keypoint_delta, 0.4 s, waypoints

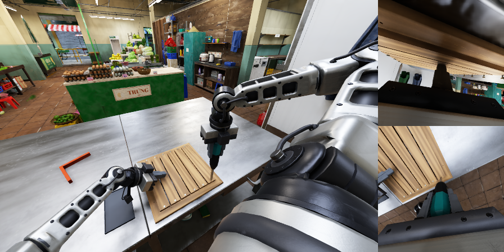R 97 340 345, 0 100 1, 97 0 26, 32. L -117 494 366, 62 60 52, -64 0 77, 0. Base. Head -47 33. Camera 1293, 0 54 84, 100 0 0

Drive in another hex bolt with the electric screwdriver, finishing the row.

R501505501529499506468499490 L500503500496502503502502496 B500500500 E501500
